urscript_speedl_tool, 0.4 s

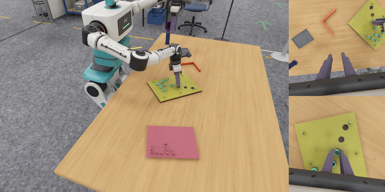R 230 743 1014, 21 98 1, 2 0 -100, 18. L 210 494 1325, 0 100 0, -32 0 -95, 32. Base. Camera 783, 0 64 76, 100 0 0

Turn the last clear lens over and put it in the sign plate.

speedl(in_tool([-0.007, 0.003, 0.010, 0.00, 0.00, 0.00]), a=5) # right
rq_move(255) # right
speedl(in_tool([0.000, 0.000, 0.000, 0.00, 0.00, 0.00]), a=5) # left
rq_move(192) # left
set_base([0.000, 0.000, 0.000])
